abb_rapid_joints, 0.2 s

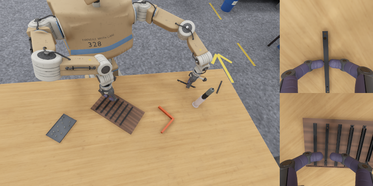R joints 107 8 -109 104 -70 10 155, 352 -102 835, 0 0 -100, 86 50 0, 13, tips 0 -15 130, 0 14 131. L joints 95 39 -128 44 -64 26 -131, 469 505 759, 0 0 -100, 60 -80 0, 10, tips 0 13 130, 0 -13 130. Torso joints 423. Base. Camera 756 -212 1637, -38 33 -86, 49 87 12
T_ROB_R: MoveAbsJ [107.2,8.1,-108.7,104.3,-70.2,10.1,155.3], vmax, fine, tool0;
T_ROB_R: g_MoveTo 12.8;
T_ROB_R: Set_thumb [0.0,-15.0,130.2];
T_ROB_R: Set_index [0.0,14.4,131.1];
T_ROB_L: MoveAbsJ [94.5,38.6,-127.9,44.4,-63.5,26.2,-131.5], vmax, fine, tool0;
T_ROB_L: g_MoveTo 9.5;
T_ROB_L: Set_thumb [0.0,13.3,129.8];
T_ROB_L: Set_index [0.0,-12.9,130.5];
Set_torso [423.2];
Set_base [0.0,0.0,0.0];

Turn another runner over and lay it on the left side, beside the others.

T_ROB_R: MoveAbsJ [107.2,8.1,-108.7,104.2,-70.2,10.2,155.3], vmax, fine, tool0;
T_ROB_R: g_MoveTo 12.7;
T_ROB_R: Set_thumb [0.0,-15.0,130.6];
T_ROB_R: Set_index [0.0,15.1,131.0];
T_ROB_L: MoveAbsJ [94.5,38.5,-128.0,44.3,-63.5,26.3,-131.5], vmax, fine, tool0;
T_ROB_L: g_MoveTo 0.0;
T_ROB_L: Set_thumb [0.0,11.0,129.0];
T_ROB_L: Set_index [0.0,-8.4,128.9];
